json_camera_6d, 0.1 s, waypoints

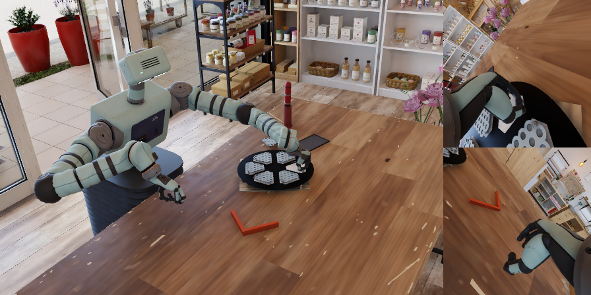R -160 182 1482, 7 87 48, 89 16 -42, 18, tips 14 18 91, 14 60 92, 5 36 62. L 326 90 1807, 6 88 47, -68 38 -63, 0, tips 15 -33 89, 16 -42 90, 6 -37 54. Base. Camera 1007, -7 -87 -48
{"right": {"position": [-0.160, 0.182, 1.482], "rotation": [0.445, -0.459, 0.769, 0.892, 0.160, -0.422], "gripper": 0.018, "thumb": [0.014, 0.018, 0.091], "index": [0.014, 0.060, 0.092], "middle": [0.005, 0.036, 0.062]}, "left": {"position": [0.326, 0.090, 1.807], "rotation": [0.734, 0.283, -0.618, -0.677, 0.380, -0.630], "gripper": 0.000, "thumb": [0.015, -0.033, 0.089], "index": [0.016, -0.042, 0.090], "middle": [0.006, -0.037, 0.054]}, "base": [0.000, 0.000, 0.000]}

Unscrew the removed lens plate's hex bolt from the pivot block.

{"right": {"position": [-0.160, 0.182, 1.481], "rotation": [0.434, -0.461, 0.774, 0.898, 0.153, -0.412], "gripper": 0.017, "thumb": [0.013, 0.018, 0.091], "index": [0.014, 0.060, 0.092], "middle": [0.005, 0.037, 0.062]}, "left": {"position": [0.326, 0.090, 1.807], "rotation": [0.731, 0.286, -0.619, -0.680, 0.378, -0.629], "gripper": 0.000, "thumb": [0.015, -0.034, 0.089], "index": [0.016, -0.040, 0.089], "middle": [0.006, -0.038, 0.054]}, "base": [0.000, 0.000, 0.001]}
